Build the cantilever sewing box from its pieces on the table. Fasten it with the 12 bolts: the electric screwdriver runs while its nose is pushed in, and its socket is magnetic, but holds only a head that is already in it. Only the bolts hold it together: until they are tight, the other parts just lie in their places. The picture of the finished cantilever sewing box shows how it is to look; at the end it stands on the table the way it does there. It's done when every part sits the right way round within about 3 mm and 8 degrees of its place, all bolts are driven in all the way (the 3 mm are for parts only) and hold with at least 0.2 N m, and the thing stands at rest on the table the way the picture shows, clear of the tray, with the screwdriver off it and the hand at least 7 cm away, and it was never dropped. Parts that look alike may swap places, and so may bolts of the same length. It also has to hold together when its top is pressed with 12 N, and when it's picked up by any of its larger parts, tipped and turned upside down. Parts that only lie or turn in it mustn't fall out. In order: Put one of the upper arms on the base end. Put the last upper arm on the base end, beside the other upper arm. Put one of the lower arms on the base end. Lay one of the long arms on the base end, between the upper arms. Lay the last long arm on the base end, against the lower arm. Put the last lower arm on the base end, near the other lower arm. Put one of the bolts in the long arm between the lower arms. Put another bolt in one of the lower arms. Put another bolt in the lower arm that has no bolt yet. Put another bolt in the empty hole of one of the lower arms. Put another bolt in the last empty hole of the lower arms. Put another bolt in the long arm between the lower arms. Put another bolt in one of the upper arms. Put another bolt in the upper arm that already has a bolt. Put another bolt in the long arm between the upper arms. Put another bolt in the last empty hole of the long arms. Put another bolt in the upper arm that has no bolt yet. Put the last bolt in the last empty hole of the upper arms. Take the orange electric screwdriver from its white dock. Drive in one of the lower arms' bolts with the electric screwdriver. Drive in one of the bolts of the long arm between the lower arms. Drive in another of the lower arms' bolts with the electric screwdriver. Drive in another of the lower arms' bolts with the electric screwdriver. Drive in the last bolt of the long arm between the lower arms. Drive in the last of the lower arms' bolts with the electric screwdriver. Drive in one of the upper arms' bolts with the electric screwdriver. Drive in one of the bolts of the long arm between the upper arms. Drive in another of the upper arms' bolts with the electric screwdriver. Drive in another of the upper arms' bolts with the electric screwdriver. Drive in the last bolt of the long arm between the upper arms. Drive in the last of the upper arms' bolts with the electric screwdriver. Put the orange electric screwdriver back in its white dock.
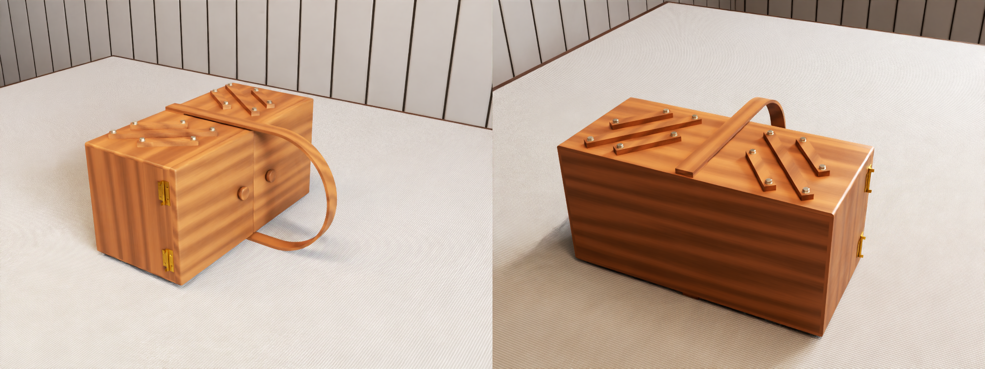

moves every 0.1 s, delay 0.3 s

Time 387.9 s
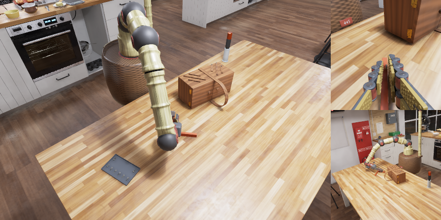C542 R507695453512541591599501487011e477591460

R500499502
hold
hold
hold
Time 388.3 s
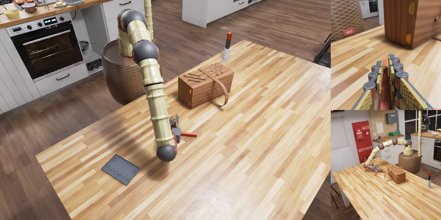C542 R507696452513528595599500486011e477603458

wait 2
R500499502
R501499503
R501500503
R501499503
R500498502500500500490
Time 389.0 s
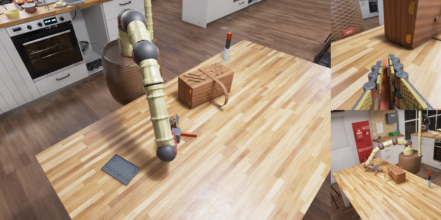C542 R507696452513528595599501486011e477603458

hold
hold
hold
hold
hold
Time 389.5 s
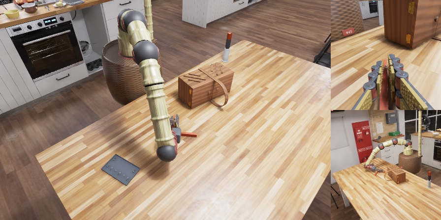C542 R508697453513527595599501486010e477603458

hold
hold
hold
hold
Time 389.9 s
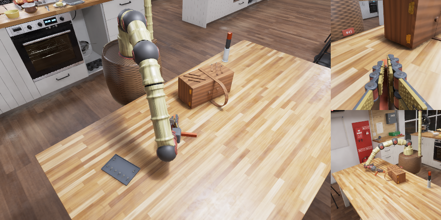C542 R507696453513528595599501486006e477603458

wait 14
R500497501
R499495501
R500490501
R501485502499500500500
R504478503497500499500
R507474506495499499500
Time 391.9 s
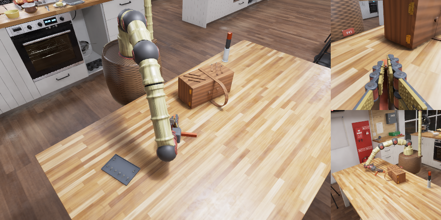C542 R507696453513528595599501486006e477601458

R510471509491499498500
R513469513489498497500
R515468515487498496500
R516468517485498496500
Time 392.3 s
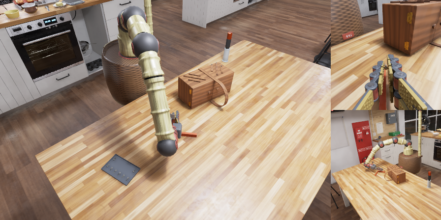C542 R509689454514531594599499486006e478593460

R517468517485498496500
R518468517485497496500
R519468517485496497500
R520466518485496497500
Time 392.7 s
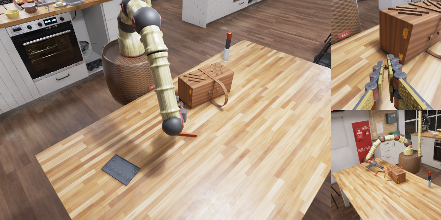C542 R514677459513546588599492489006e480570468

R521466519484496496500
R521466520483495496500
R523469523481494496500
R527473527479493496500
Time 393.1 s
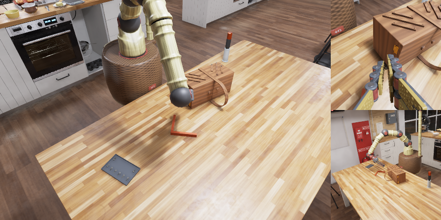C542 R522665466512563577599486496006e483547482

R533480532477491496500
R538486535475490496500
R541493538475488496500
R543496539475487496500
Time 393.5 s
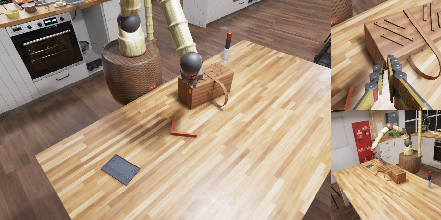C542 R532653475511580558598480509006e483528502

R543497539477487497500
R542498539479487498500
R541498539481487499500
R541498539484486500500
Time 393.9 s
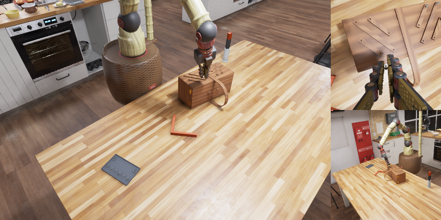C542 R548650490508595529593483531006e485516525

R538499536487487500500
R533503532490489500500
R523507525494492500500
R514510517497494500500
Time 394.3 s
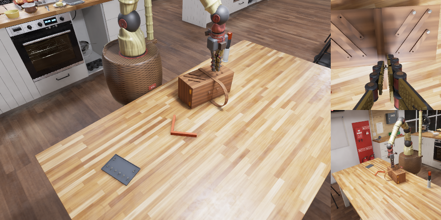C542 R565650506506600502585494552006e490513541

R506510508499497499500
R501507503
R499503500
R499500500500500500500
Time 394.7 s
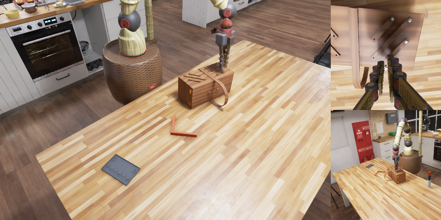C542 R577653517505600492578501562006e497516546

R499499500
hold
hold
hold
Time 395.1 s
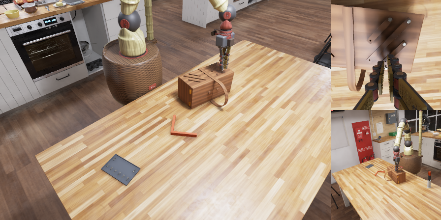C542 R577655518506600492578500563006e499517546

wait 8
R497500501
R496501501
R496502501
R497502501
R498503500
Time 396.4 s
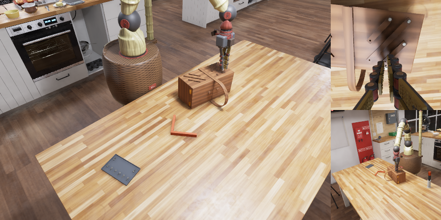C542 R577655518506600492578500563006e499517546

R499502500
R499501500
R499500500
R498500501
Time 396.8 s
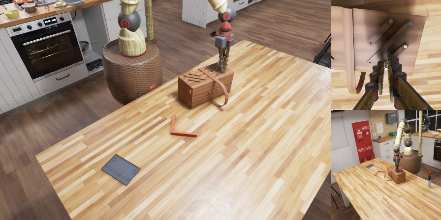C542 R577657518506600492578501563006e499517546

R498500501
R498501500
hold
R498500500
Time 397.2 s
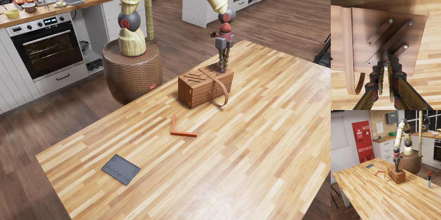C542 R577658518506600492578501563006e500518546

R498500500
R498501501
R499501501
R499501501
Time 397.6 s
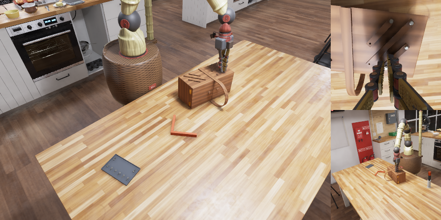C542 R577659518506600492578500563006e500518546

R499500500
R498500500
R498501500
R498501500
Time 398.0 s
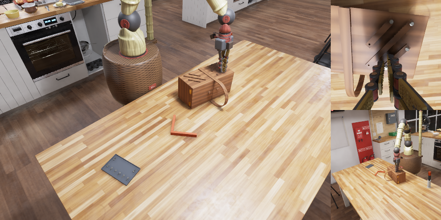C542 R577660518506600492578501563006e500518546

hold
R499498500
hold
hold
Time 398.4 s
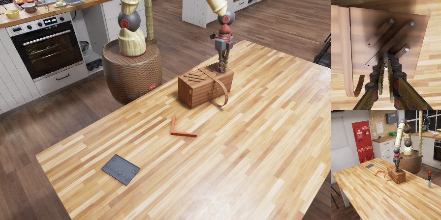C542 R577660518506599492578500563006e501518546

hold
hold
hold
hold
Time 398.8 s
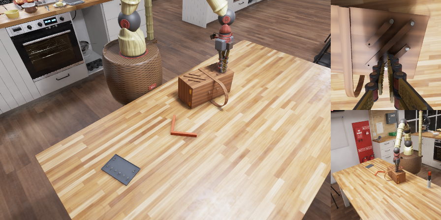C542 R577660518506600492578501563006e501519546

R498498500500500500514
R498498500500500500507
hold
hold
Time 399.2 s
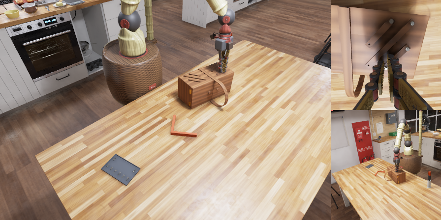C542 R577660518506600492578501563006e501519546

hold
hold
hold
hold
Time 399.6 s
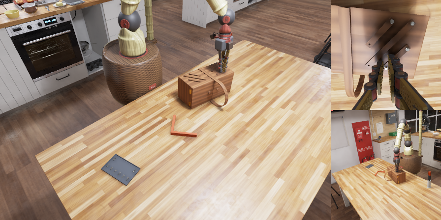C542 R576660518506600492578501563014e501518546

hold
hold
hold
hold
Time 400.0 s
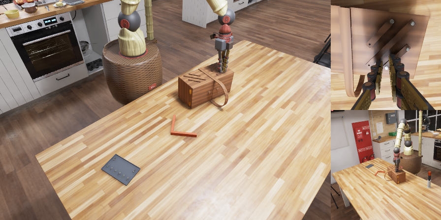C542 R576660518506600492578501563013e501518546

hold
hold
hold
hold
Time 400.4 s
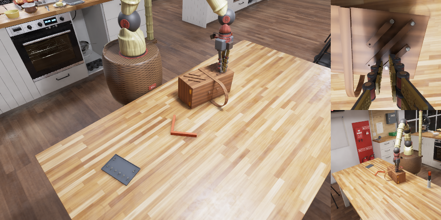C542 R576660518506600492578501563013e501518546

hold
hold
hold
hold
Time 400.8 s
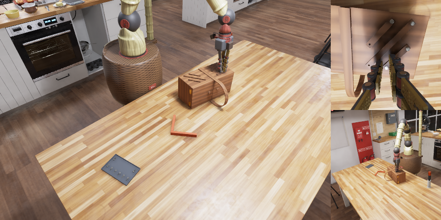C542 R577660518506600492578501563013e501518546

hold
hold
hold
hold
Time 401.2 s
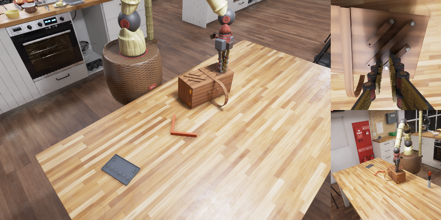C542 R576660518506600492578501563013e501518546

hold
hold
hold
hold
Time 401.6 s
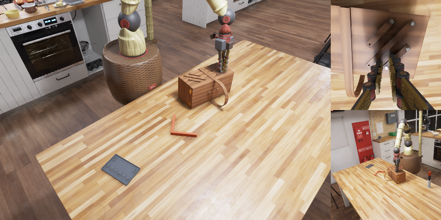C542 R576660518506600492578501563013e501518546

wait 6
R499498500
R499495500
R498491499
R495485497500498499500
R489483491500496500500
R481484483500493501500
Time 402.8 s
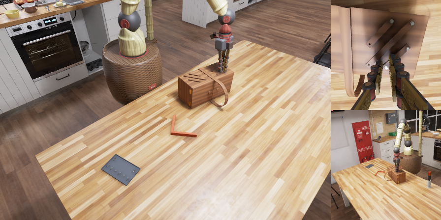C542 R577659518505600492578501563013e500518546

R473489475500490501504
R467493467500487501500
R461496462500485502500
R459498459500485502500
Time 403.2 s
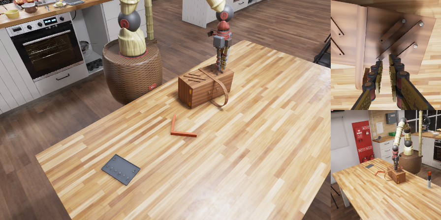C542 R570653512506600493571501570013e493514545

R458499458500484502503
R460498458499484502497
R460499458499484502500
R460502458499484502500
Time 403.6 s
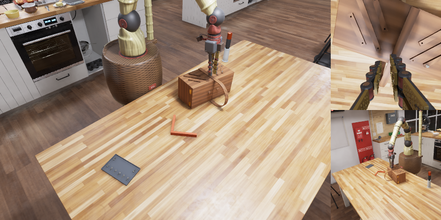C542 R557653498506600495557501582017e488513540

R459505458499484502500
R460507458499484503500
R460509459499485503500
R460512459499485502500
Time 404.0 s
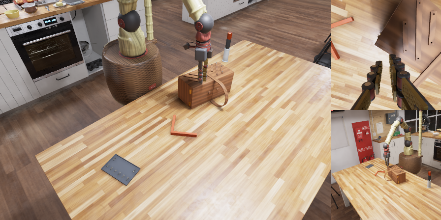C542 R541653480505600496537502593015e481512534

R460514459499485501500
R463515460500484501500
R464515461500484502500
R464514461499484502500
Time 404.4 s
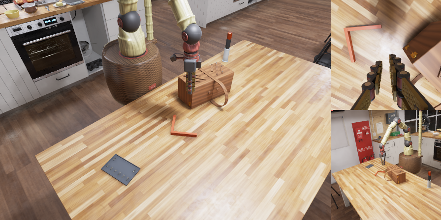C542 R526658464504600497516502599014e478514525

R462514461499485502500
R462513460499485501500
R461513459499485501500
R460513458499484501500
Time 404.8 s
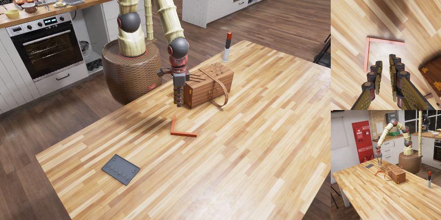C542 R510665446503600499491501600015e474520511

R459514458499484501500
R460516458499485501500
R461516460499485502500
R462515461499484502500
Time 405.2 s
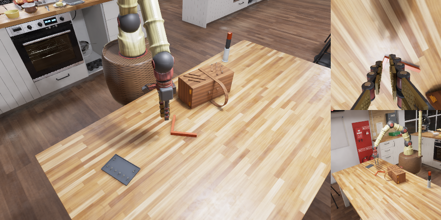C542 R496670431503600500472501596014e470525502

R462513460499484501500
R463513460499485501500
R463514461499485501500
R463513462499484501500
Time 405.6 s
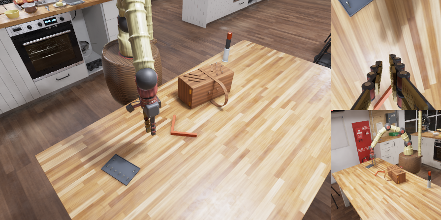C542 R480677414502600501452500588014e463533489

R462512462499484501500
R462511460499485501500
R464512462499486501500
R469514467499488500500
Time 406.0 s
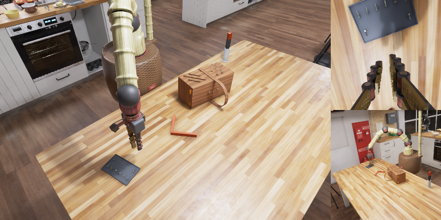C542 R465683398501600502434500575014e456543478

R477516475499490500500
R485517484499494501500
R493514492499496501500
R498510498
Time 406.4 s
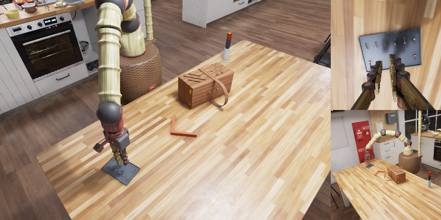C542 R451689383501600502421500562015e449555468

R500505500
hold
hold
hold
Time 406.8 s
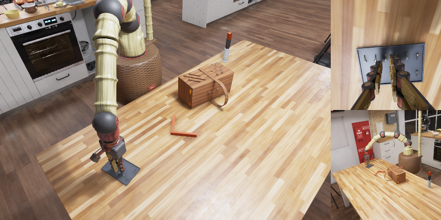C542 R448695380501600502418499558014e447563464

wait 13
R500498501499500500496
hold
R500499502
R500501502500498500506
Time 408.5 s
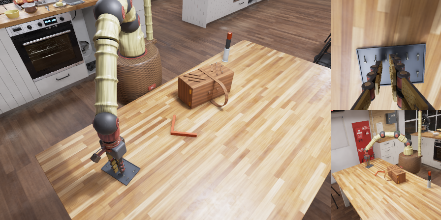C542 R448695380500600502418499558015e447563464

R499504502500497500500
R499505502
R499504502
R500502502
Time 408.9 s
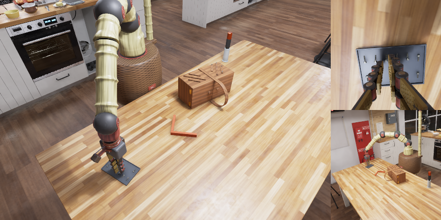C542 R448696380500600501417500556010e447563464

R500502502
R500501502
R500501501
R499500500
